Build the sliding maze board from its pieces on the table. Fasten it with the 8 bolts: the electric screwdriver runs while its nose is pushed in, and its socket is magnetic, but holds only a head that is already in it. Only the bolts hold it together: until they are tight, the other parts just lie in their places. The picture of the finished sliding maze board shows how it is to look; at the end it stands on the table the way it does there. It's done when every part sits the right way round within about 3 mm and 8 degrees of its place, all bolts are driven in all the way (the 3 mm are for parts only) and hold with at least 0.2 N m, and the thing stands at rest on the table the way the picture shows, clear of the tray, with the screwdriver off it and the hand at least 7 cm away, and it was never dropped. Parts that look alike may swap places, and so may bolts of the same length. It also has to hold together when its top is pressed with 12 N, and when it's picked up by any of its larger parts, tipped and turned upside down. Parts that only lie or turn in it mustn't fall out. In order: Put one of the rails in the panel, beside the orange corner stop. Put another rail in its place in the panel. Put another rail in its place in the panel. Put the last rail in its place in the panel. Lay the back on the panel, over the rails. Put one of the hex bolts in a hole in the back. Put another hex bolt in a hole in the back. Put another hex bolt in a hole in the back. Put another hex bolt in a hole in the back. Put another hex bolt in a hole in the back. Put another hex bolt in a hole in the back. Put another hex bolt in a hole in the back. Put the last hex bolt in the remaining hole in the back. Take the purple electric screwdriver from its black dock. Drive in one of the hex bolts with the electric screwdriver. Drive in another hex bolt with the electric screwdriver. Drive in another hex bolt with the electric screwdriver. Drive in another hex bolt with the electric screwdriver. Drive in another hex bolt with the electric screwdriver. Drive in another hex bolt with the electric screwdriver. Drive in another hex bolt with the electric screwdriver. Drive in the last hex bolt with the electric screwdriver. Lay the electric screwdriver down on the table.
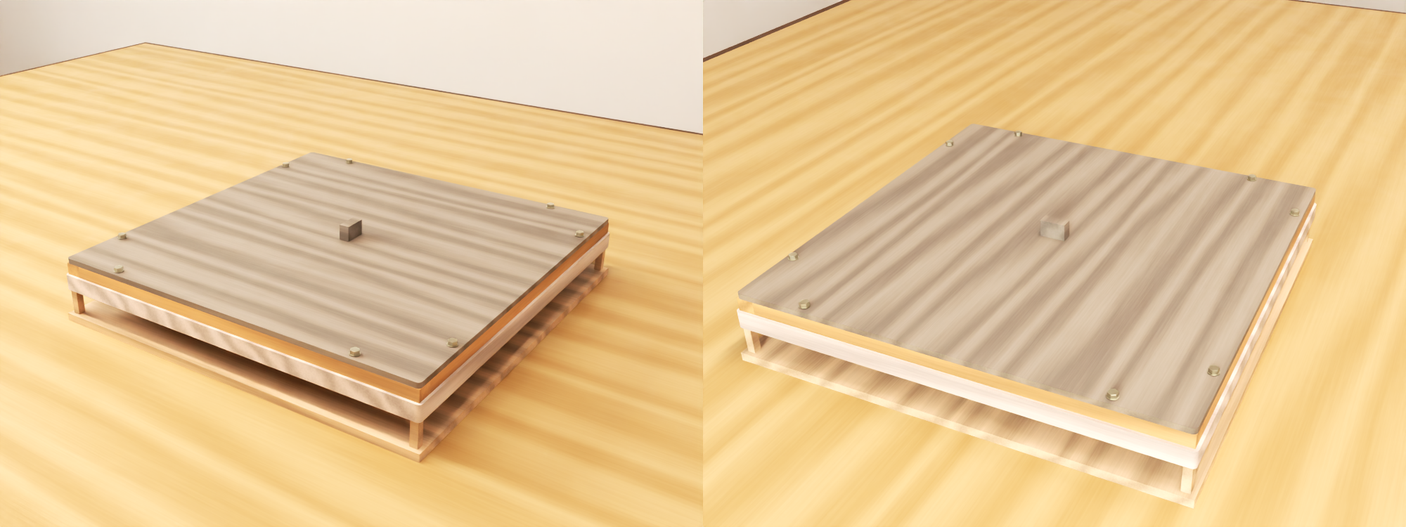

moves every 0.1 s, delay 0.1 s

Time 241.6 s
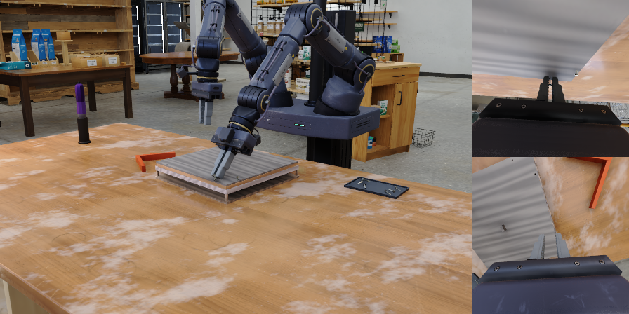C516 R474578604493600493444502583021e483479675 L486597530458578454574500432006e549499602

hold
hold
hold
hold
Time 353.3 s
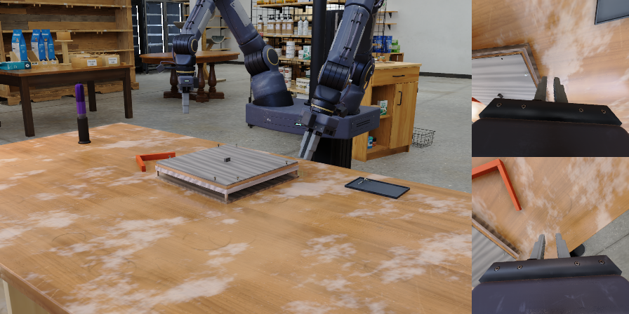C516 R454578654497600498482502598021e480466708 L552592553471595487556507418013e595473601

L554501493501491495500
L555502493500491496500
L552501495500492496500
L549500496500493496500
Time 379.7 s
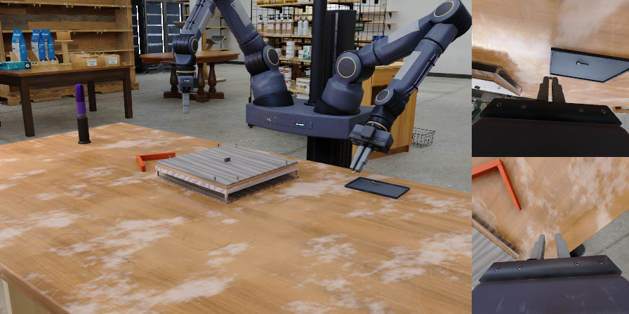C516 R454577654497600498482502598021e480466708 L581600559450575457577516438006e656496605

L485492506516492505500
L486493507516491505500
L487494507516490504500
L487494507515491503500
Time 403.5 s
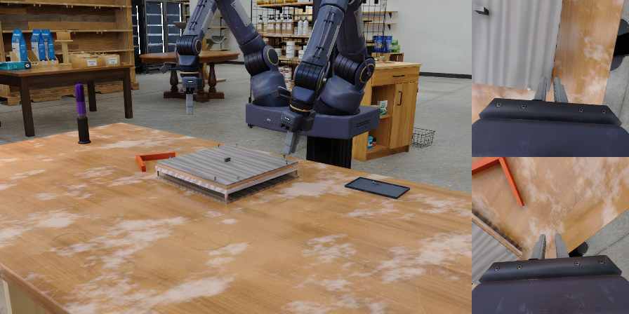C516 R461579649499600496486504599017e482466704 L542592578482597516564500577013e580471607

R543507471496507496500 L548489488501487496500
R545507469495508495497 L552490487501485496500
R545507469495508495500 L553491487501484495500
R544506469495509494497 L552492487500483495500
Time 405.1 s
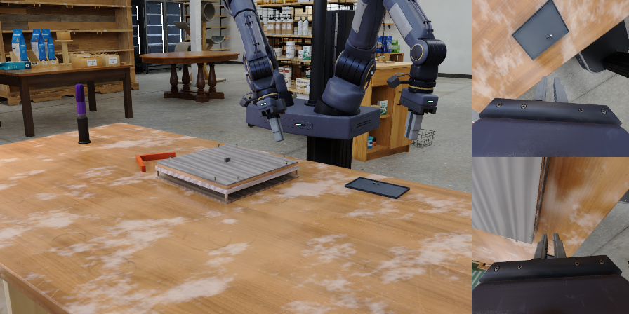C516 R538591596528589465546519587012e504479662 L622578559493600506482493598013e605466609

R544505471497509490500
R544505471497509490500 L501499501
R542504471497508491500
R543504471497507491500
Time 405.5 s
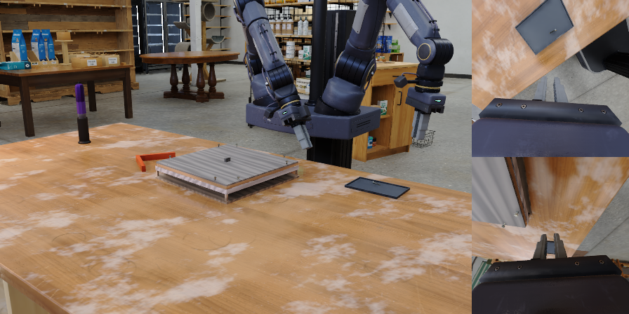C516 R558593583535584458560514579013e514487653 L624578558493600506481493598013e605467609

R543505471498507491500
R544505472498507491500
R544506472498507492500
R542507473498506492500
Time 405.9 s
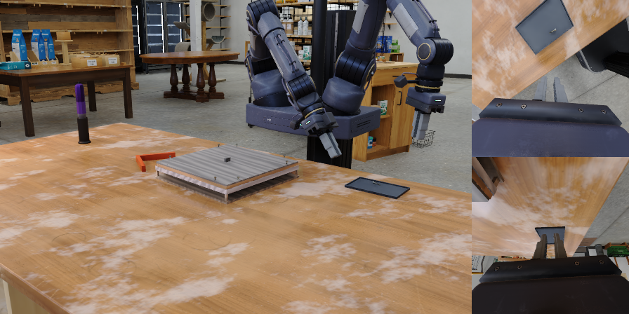C516 R577596569541577452570507571013e526497645 L624578558493600506481493598013e605467609

R540507474498505493500
R534509477498504494500
R528511481499503495500
R518513487499502497500
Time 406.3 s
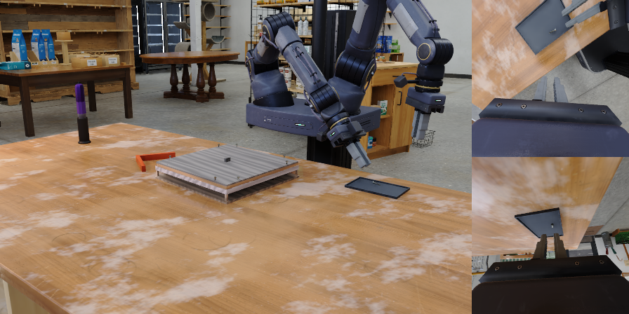C516 R594600558545572448575501566013e537510641 L624578558493600506481493598013e605467609

R509515494
R503510499
R500504501
hold
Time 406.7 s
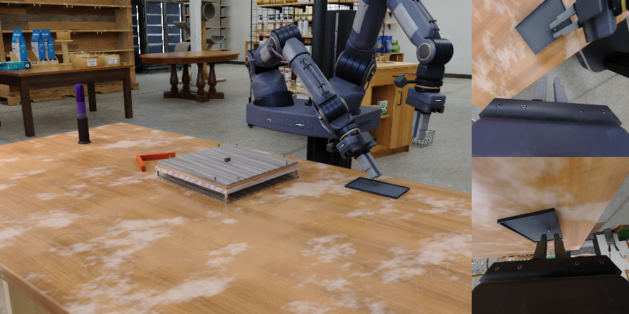C516 R598606555546571447576500565013e540515640 L624578558493600506481493598013e605467609

hold
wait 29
R499502501
R499505501
R499505501
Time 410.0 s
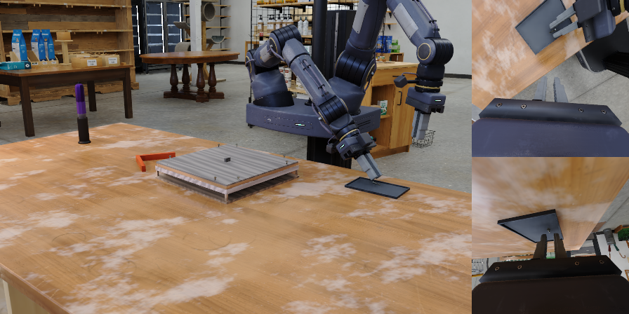C516 R598607555546571447576500565013e539516639 L624578558493600506481493598013e605467609

R500503501
R499502501
R499501502
hold
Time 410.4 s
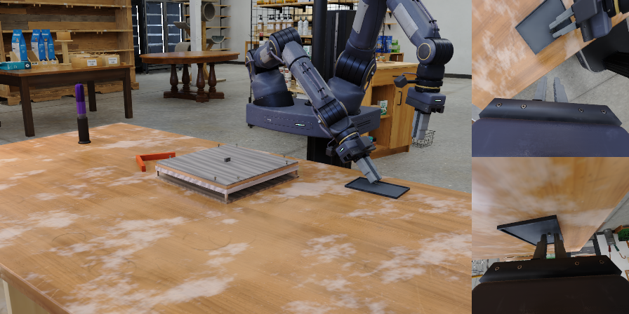C516 R597609555546571446576500565013e539517639 L624578558493600506481493598013e605467609

hold
R500499501500500499487
hold
hold
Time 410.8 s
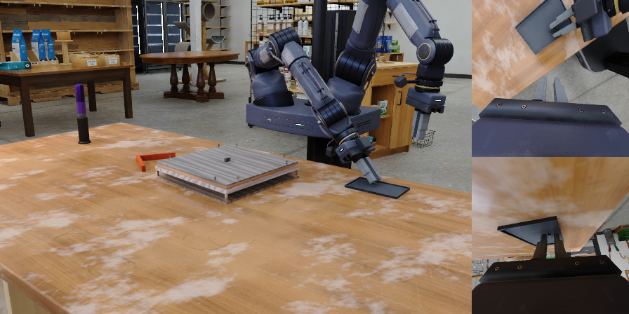C516 R597609555546571447576499565013e538518639 L624578558493600506481493598013e605467609

hold
hold
R500491502
R500481502e501487503
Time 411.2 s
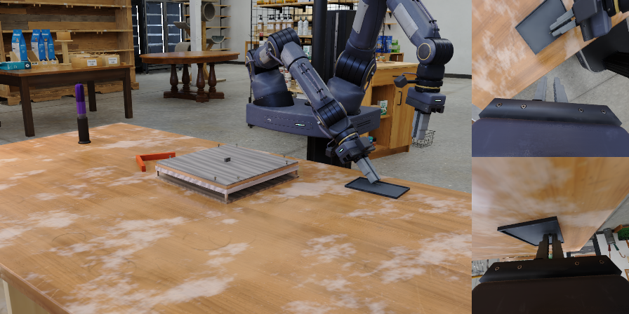C516 R597608556546571447576499565006e538517639 L624578558493600506481493598013e605467609

R499470501499499503500
R496464501498497507500
R484462503498495511500e506466514
R469463503498494514500
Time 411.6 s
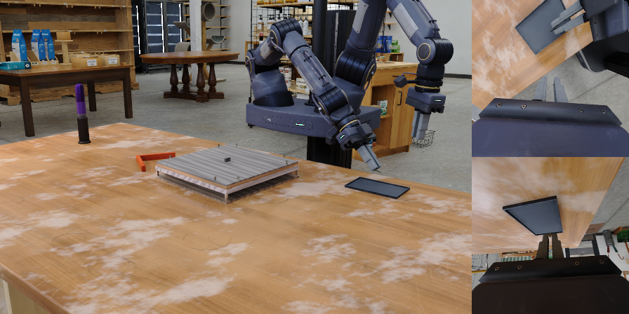C516 R596595556543573447574506567006e541504644 L624578558493600506481493598013e605466609

R456472504498493515500
R451483505498493516500
R450492505498492516500
R451498504498491516500
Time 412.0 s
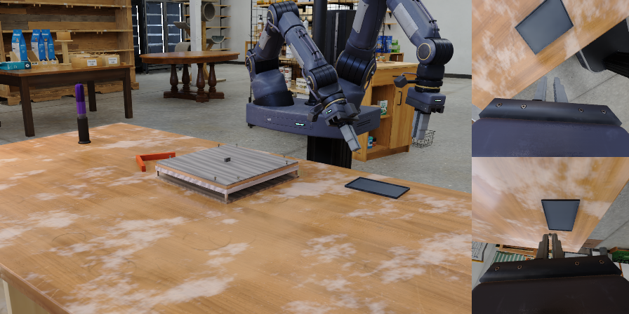C516 R577585557531580448563524574006e535493649 L624578558493600506481493598013e605466609

R453502503499492516500
R453500503499492517500
R455500504500491516500
R456500503500491516500
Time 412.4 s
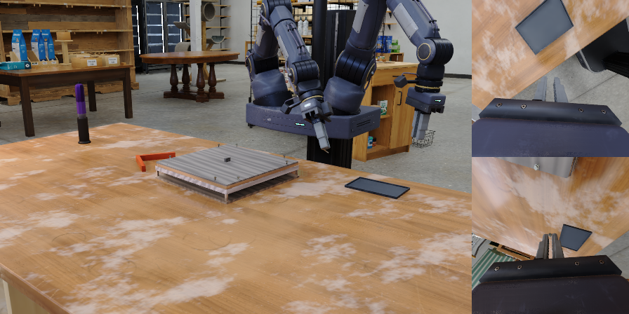C516 R556585558517585450545539581006e531490650 L624578558493600506481493598013e605466609

R457500503501491516500
R458500503501491516500
R458500503501491516500e490500500
R458500503502491516500
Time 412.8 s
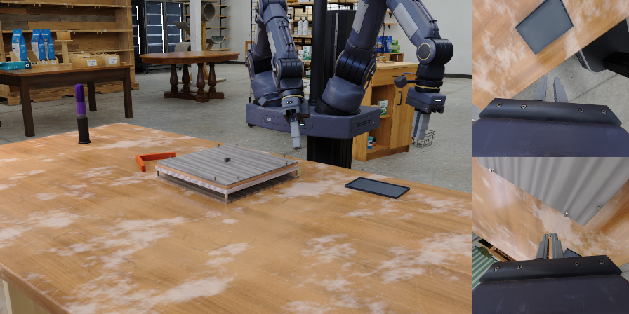C516 R537586559503588452522546586006e527489651 L624578558493600506481493598013e605467609

R458499503502491515500
R460498504502491515500
R459498505503491516500
R458499504504491516500
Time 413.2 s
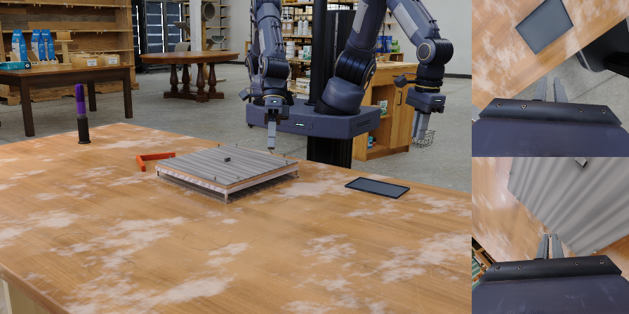C516 R519585560489588454499546589006e524488651 L624578558493600506481493598013e605467609

R456500504504491515500
R454500505504491515500
R454499505504491515500
R455498505505491515500
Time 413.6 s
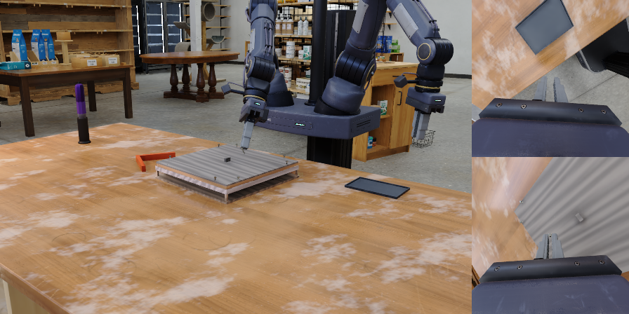C516 R499586561475587458476537590006e520490650 L624578558493600506481493598013e605467609

R454498505506491515500
R451498504506491515500
R450498505506492514500
R448498506507492514500
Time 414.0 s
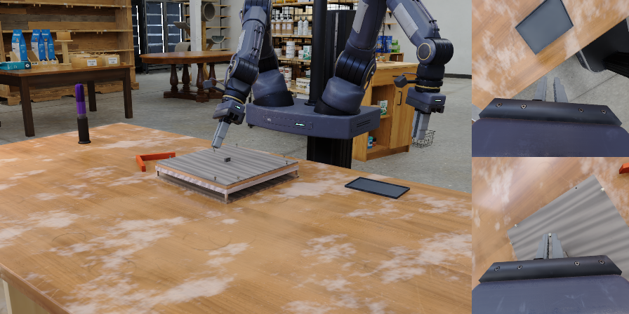C516 R479585562462584461457522588006e514492649 L624578558493600506481493598013e605467609

R450500506506493513500
R455504506505494511500
R463508505504495508500
R470513504503497506500
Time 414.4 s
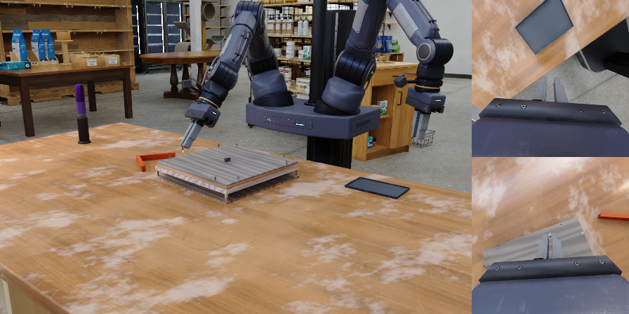C516 R458587564451579464446505584006e508497647 L624578558493600506481493598013e605467609

R482514503501498504500
R493515503
R499509502500500500500
hold
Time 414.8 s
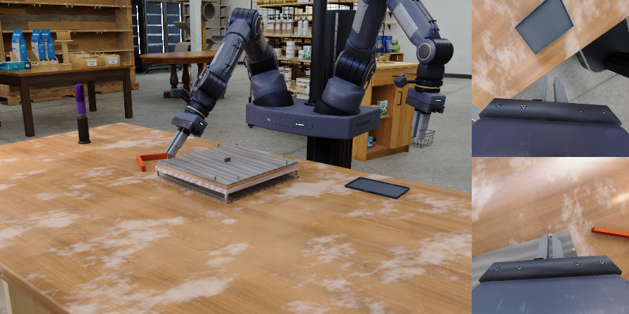C516 R451593565448578464443500582006e506502645 L624578558493600506481493598013e605467609

hold
hold
hold
hold
hold
hold
R500499501
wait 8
R499501499
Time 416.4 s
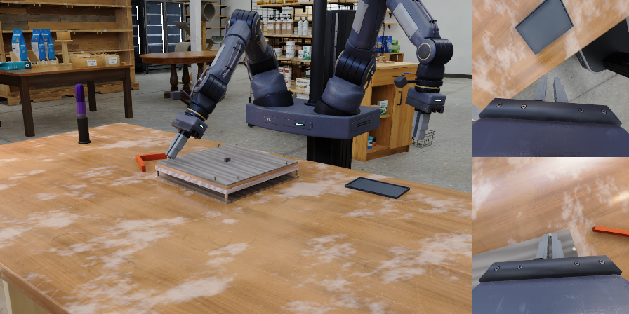C516 R451593565448578464443500582006e506502645 L624578558493600506481493598013e605467609

R497502498
R498502499
R499501501
R500501501
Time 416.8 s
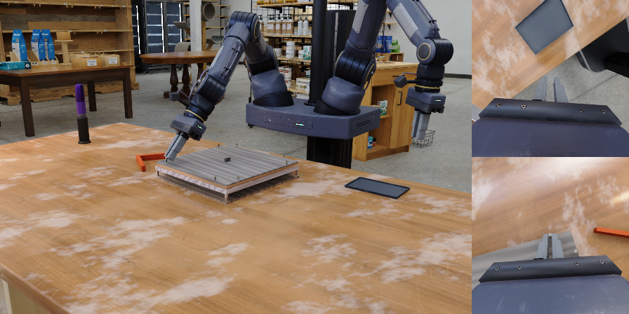C516 R450594564448578464443500582006e505504645 L624578558493600506481493598013e605467609

hold
R499501501
hold
R500501502
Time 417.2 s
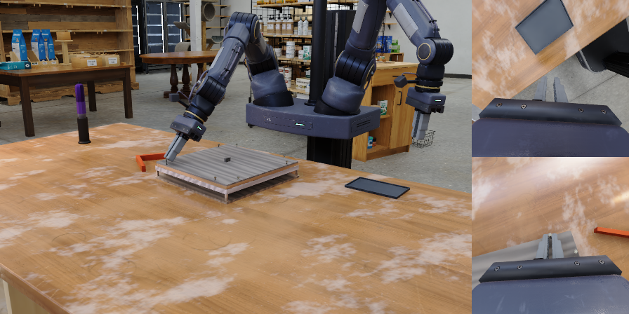C516 R450595564448578464443500582006e505504645 L624578558493600506481493598013e605467609

R500501502
R500502501
hold
R500499501
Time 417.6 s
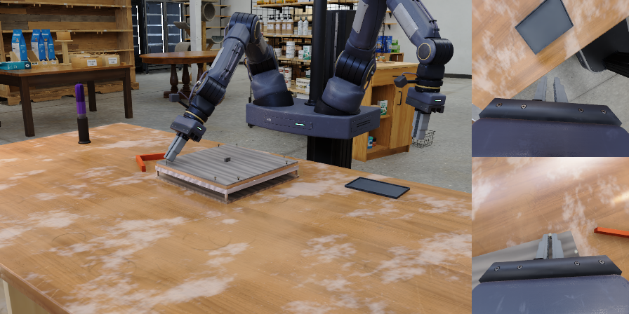C516 R450595564448577464444500583006e506504644 L624578558493600506481493598013e605467609

hold
hold
hold
hold
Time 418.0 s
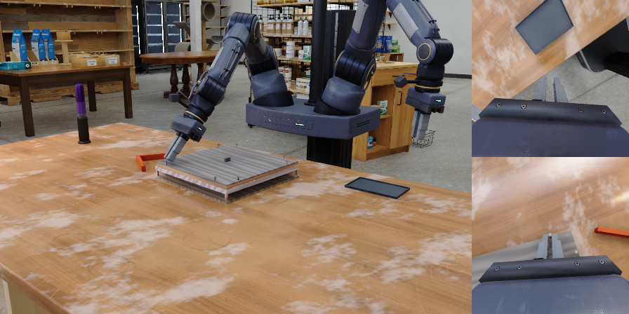C516 R450595564448578464443500582006e505504644 L624578558493600506481493598013e605467609

hold
hold
hold
hold
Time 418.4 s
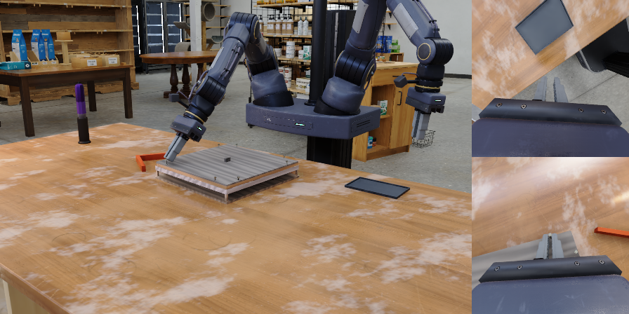C516 R450595564448578464443500582006e505504644 L624578558493600506481493598013e605467609

hold
hold
hold
hold
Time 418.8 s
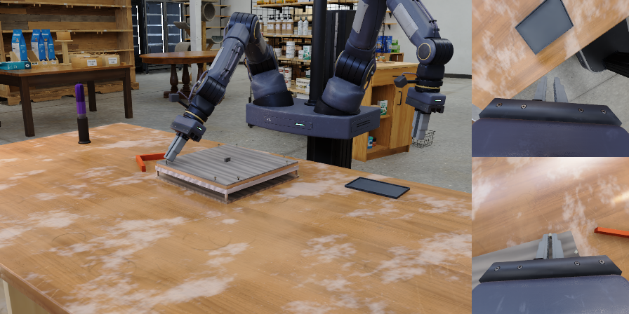C516 R450595564448578464443500582006e505504644 L624578558493600506481493598013e605467609

hold
hold
hold
hold
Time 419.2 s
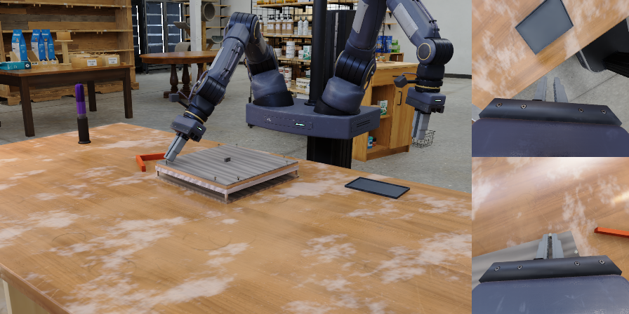C516 R450595564448578464443500582006e505504644 L624578558493600506481493598013e605467609

hold
R500500502
R501500504
R502500505
R501501505
hold
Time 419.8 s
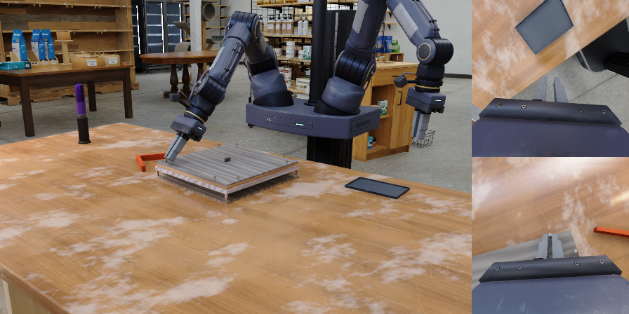C516 R451595565448578464443501582006e506503645 L624578558493600506481493598013e605467609

R499500501
R499499500
hold
hold
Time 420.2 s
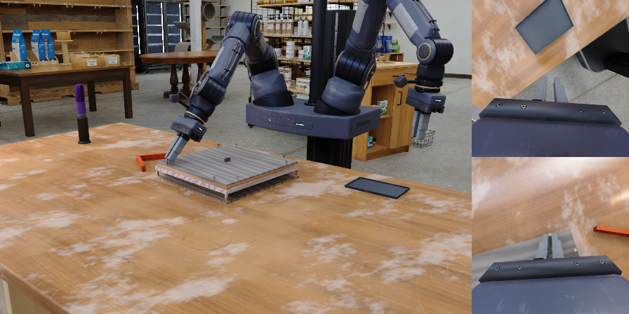C516 R451595565448578464443500582006e506504645 L624578558493600506481493598013e605467609

R500499500
R501499500
R501499501
R501499502
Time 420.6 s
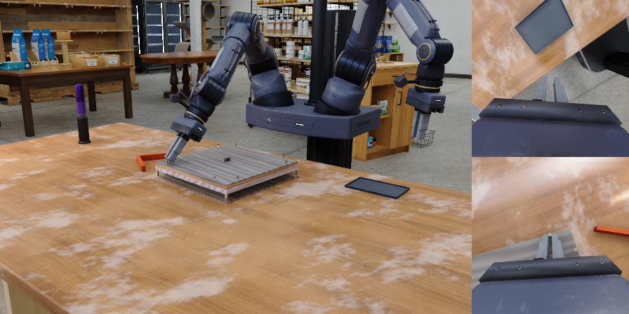C516 R451595565448578464444500583006e506504645 L624578558493600506481493598013e605467609

hold
R500499502
hold
R499500501
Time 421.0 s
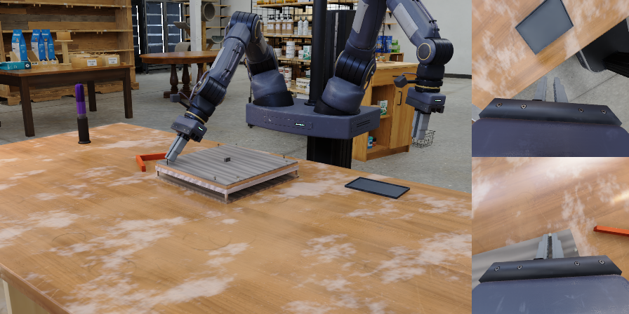C516 R451595565448578464443500582006e506504645 L624578558493600506481493598013e605467609

R499501501
R500501501
R500501501
hold
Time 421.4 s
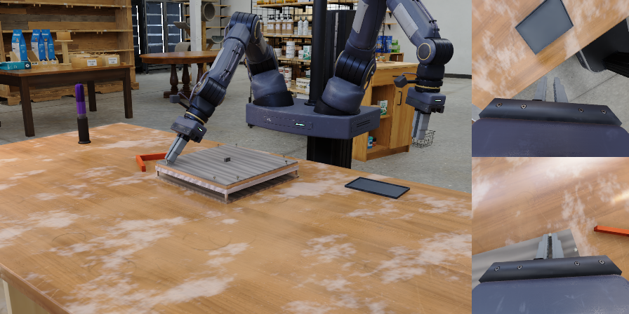C516 R451596565448578464443500582006e506504644 L624578558493600506481493598013e605467609

R499500501
R499500501
R500501501
R500501501
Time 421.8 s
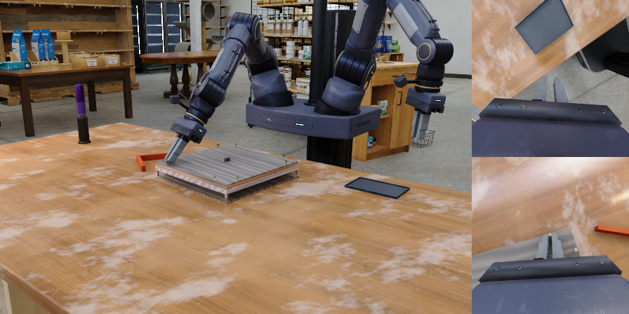C516 R451597565448578464443500582006e506505644 L624578558493600506481493598013e605467609

hold
hold
hold
hold
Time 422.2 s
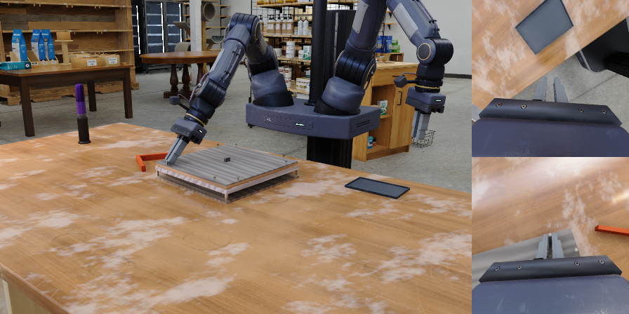C516 R451597565448578464443500582006e506505644 L624578558493600506481493598013e605467609

hold
hold
hold
hold
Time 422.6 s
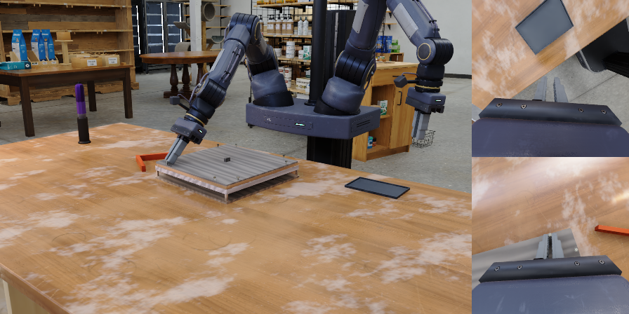C516 R451597565448578464443500582006e506505644 L624578558493600506481493598013e605467609

hold
hold
hold
hold
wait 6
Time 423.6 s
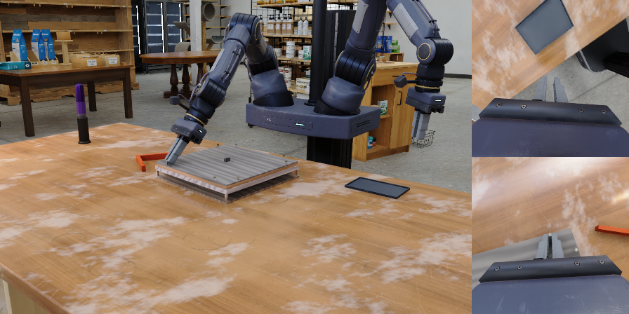C516 R451597565448578464443500582006e506505644 L624578558493600506481493598013e605467609

hold
hold
hold
hold
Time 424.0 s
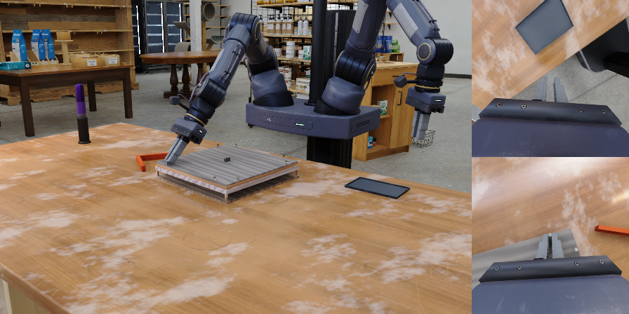C516 R451597565448578464443500582006e506505644 L624578558493600506481493598013e605467609

hold
hold
hold
hold
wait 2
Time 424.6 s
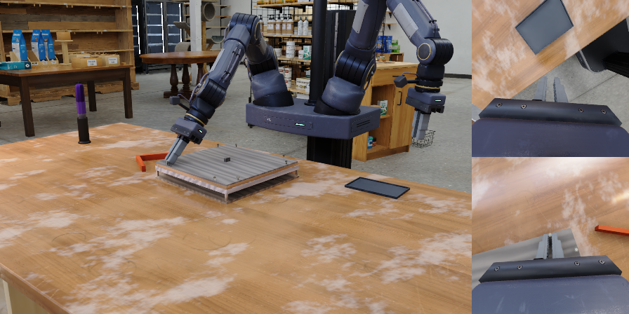C516 R451597565448578464443500582006e506505644 L624578558493600506481493598013e605467609

hold
hold
hold
hold
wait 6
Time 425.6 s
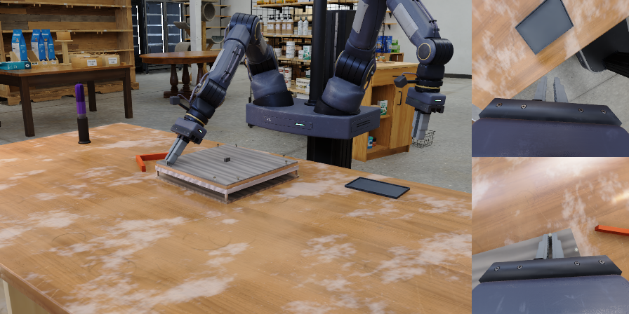C516 R451597565448578464443500582006e506505644 L624578558493600506481493598013e605467609

hold
hold
hold
hold
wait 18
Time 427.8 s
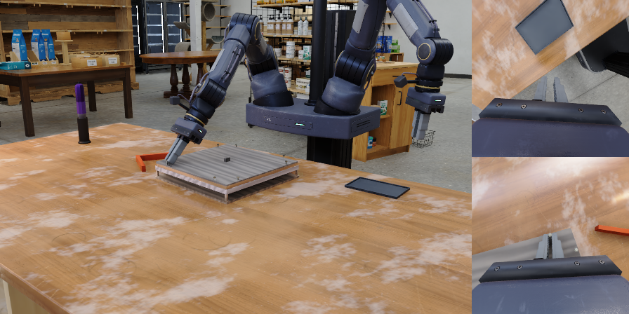C516 R451597565448578464443500582006e506505644 L624578558493600506481493598013e605467609

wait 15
R499500502500500500509
R499499502
R500498502
hold
R500499501500500499500
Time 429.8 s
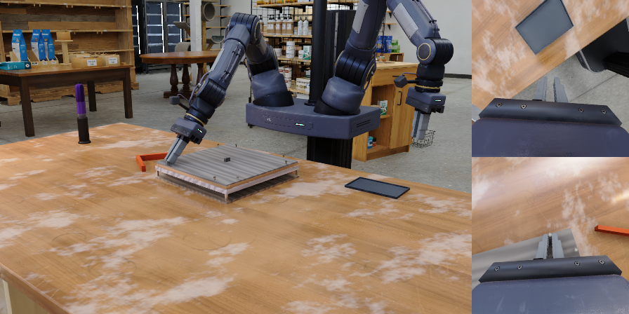C516 R451597565448578464443500582007e506505644 L624578558493600506481493598013e605467609

R500499501
R500499502501500497500
R501500502505500493500
R501500501509500488500
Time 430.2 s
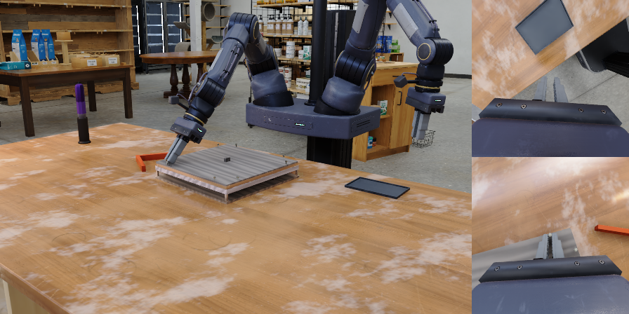C516 R451597565451580466444501583007e501505645 L624578558493600506481493598013e605467609

R501501501510500485500
R502501502510500485509
R502501502510500485500
R501501502509500486514
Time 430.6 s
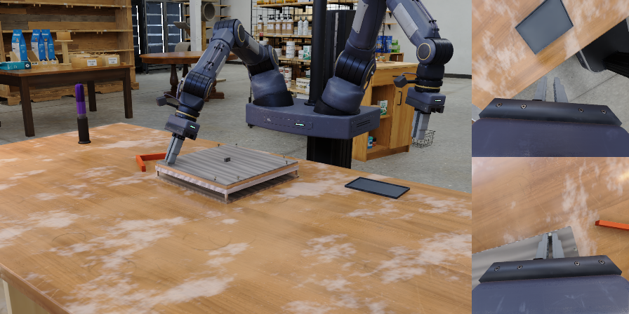C516 R451597565470593479444500583007e490515646 L624578558493600506481493598013e605467609

R501501503505500491506
R500498503502500497497
R498489505500500500500
R495482509499500501540
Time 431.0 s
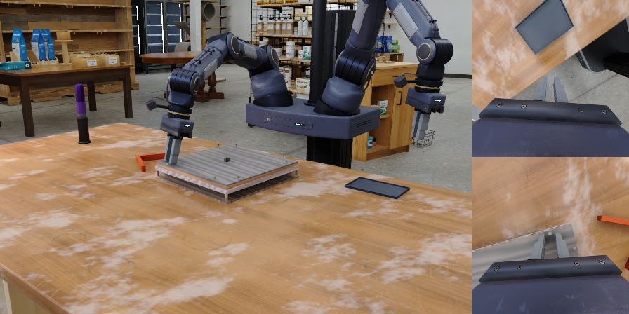C516 R451597565480597486444500583013e488519646 L624578558493600506481493598013e605467609

R488481519497499502540
R480484531495498503500
R473489540493497503500
R471493543492496504500
